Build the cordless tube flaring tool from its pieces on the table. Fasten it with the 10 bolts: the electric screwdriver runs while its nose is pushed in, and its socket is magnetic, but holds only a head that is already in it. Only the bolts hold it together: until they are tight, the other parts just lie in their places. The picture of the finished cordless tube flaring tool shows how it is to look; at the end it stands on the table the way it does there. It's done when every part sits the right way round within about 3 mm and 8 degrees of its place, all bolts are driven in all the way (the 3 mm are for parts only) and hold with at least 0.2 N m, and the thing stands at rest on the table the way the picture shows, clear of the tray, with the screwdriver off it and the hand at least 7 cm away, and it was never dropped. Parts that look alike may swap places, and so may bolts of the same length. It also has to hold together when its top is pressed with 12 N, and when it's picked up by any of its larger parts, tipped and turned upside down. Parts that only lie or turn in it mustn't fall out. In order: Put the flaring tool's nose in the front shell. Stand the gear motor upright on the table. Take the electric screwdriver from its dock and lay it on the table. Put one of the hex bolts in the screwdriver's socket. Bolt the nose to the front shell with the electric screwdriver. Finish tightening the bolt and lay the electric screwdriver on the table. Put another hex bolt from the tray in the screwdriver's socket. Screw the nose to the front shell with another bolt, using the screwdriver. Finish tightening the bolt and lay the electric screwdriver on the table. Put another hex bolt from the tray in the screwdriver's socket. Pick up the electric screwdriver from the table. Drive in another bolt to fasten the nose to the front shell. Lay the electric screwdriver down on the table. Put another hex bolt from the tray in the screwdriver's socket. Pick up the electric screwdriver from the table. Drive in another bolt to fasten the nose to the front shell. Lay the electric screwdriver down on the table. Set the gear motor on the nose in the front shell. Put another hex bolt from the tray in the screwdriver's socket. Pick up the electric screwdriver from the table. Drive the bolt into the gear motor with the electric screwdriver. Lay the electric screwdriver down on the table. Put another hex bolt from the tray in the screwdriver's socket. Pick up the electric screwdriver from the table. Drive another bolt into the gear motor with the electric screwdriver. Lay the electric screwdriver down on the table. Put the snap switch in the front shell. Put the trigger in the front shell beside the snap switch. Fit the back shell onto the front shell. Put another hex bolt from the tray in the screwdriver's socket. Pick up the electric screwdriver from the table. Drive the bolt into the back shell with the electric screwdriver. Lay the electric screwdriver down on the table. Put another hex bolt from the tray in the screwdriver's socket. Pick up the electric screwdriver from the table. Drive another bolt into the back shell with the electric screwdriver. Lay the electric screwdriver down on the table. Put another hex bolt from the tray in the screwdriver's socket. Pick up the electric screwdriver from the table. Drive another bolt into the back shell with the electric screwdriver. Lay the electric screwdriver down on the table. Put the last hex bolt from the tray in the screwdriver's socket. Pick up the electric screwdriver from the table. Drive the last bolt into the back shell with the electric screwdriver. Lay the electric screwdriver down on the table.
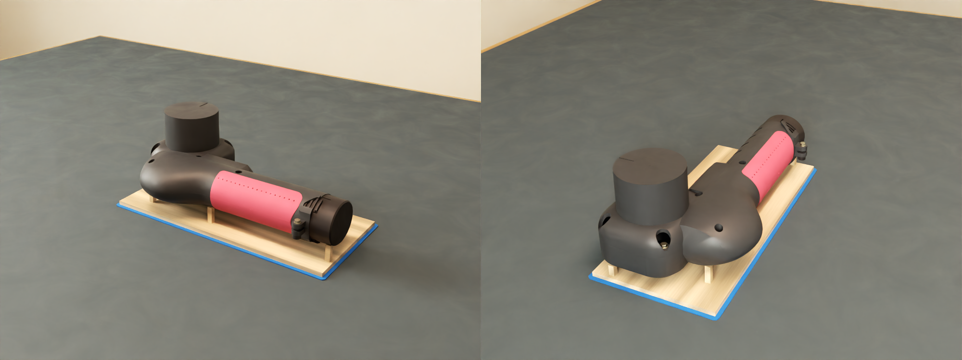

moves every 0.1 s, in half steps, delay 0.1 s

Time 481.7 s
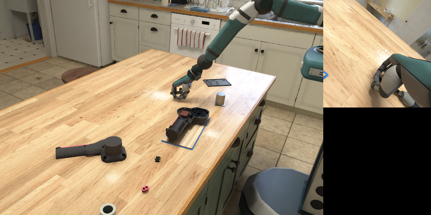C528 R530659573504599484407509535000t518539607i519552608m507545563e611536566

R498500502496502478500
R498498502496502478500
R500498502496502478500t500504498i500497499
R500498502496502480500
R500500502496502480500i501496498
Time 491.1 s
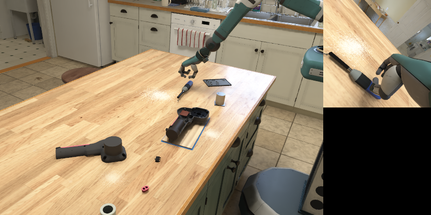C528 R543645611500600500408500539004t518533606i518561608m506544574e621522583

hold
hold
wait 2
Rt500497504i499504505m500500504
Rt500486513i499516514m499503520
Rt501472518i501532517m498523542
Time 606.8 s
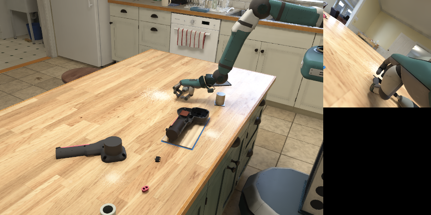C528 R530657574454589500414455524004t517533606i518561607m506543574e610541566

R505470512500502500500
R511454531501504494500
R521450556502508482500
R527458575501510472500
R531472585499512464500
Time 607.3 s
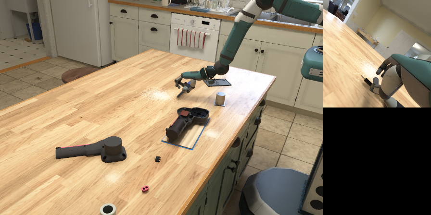C528 R534647585463593503411464528004t517533606i518561607m506543574e614528571

R530484591498510460500
R527484597496510459500
R526486591495510463500
R523492576495508469500
R521500560496506480500
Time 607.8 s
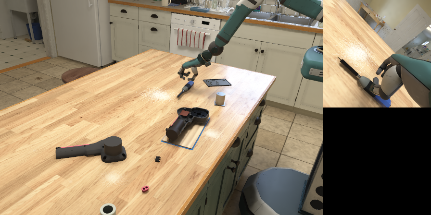C528 R542644604493600501407493537004t517533606i518561607m506543574e620521579

R518506544499506490500
R514508527
R507506513
hold
hold
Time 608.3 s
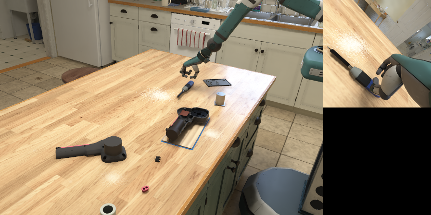C528 R545646612500600500408500540004t517533606i518561607m506543574e621522583

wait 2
Rt500500501i500500502
Rt501494507i499507509m499500508
Rt500480516i498522517m498508528
Rt501465517i501536515m498535546
Rt498463510i504533507m500557541
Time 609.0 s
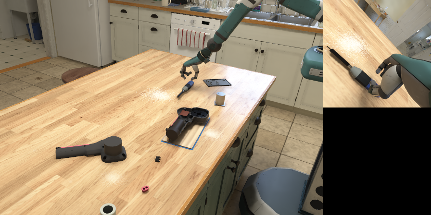C528 R545646612500600500408500540037t518515622i516584625m505551603e621522584

Rt498474501i506519500m500547523
Rt497487498i506509498m503529504
Rm502514500
Rm501509499
hold
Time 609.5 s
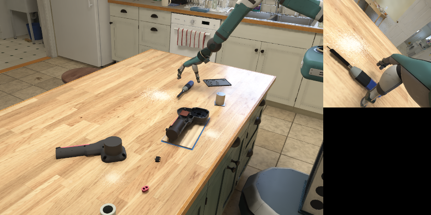C528 R545646612500600500408500540096t515488623i524605624m506605626e621522584

Ri500501500
hold
hold
hold
hold
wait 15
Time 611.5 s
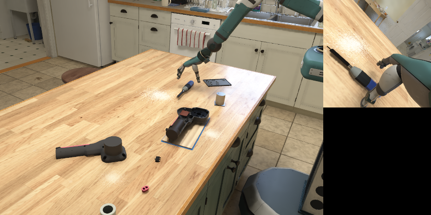C528 R545646612500600500408500540096t515488623i524606624m506606625e621522584

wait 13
Rt500503501i500497501m500496500
R498508496498502500500t500511501i500488501m500487500
R499518492496504502500m500487500
R495532488496504502500t500513500i500488500m500487500
R493542487496504502500t500511500i500489500m500488500
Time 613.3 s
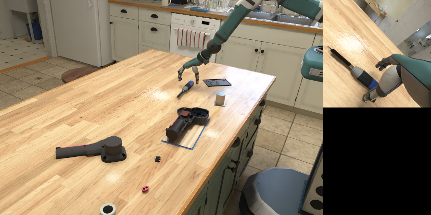C528 R545649611499600498409500542078t515500624i524593625m506593625e620525583

R495542490t500502500i500499500m500498500
R499532494t501512500i500494500m500494500
R500520498t501523498i499489499m500489498
R500514500t502534495i499482499m500483497
R500508500t500496500i500499500m500500501
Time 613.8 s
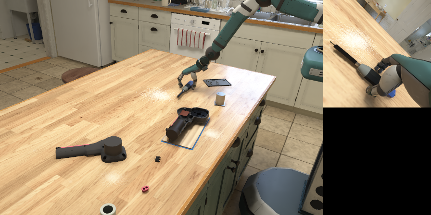C528 R544656609499600497409500542046t516519624i523581625m506580624e618530584

hold
Rt499480502
Rt499502500i500495500m500495500
Rt500505500i500495500m500495500
Ri500495500m500495500
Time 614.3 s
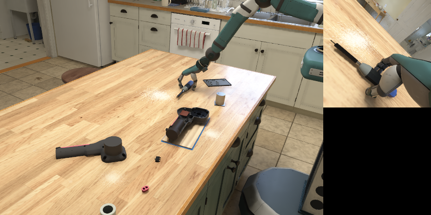C528 R544657609499600497409500542047t515515625i524578626m506578625e617531584

Rt500505500i500495500m500495500
Ri500495500m500495500
Rt500504500i500495500m500495500
Rt500504500i500495500m500495500
Rt500504500i500495500m500495500
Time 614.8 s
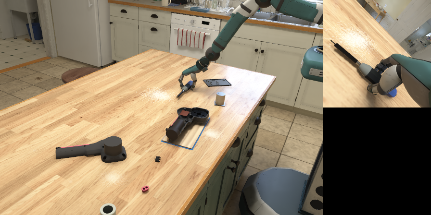C528 R544657609499600497409500542037t515520625i524572625m506572626e617531584

Rt500505500i500495500m500494500
Rt500505500i500500499m500500499
Rt500505500i500501500
Rt500504499i500496499m500496499
Rt501514496i499489498m500489497
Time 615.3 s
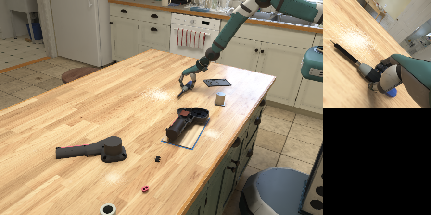C528 R544657609499600497409500542030t515526625i524571626m506571625e617531584

Rt502525492i498483496m500483495
Rt503530489i498482495m499483494
hold
hold
hold
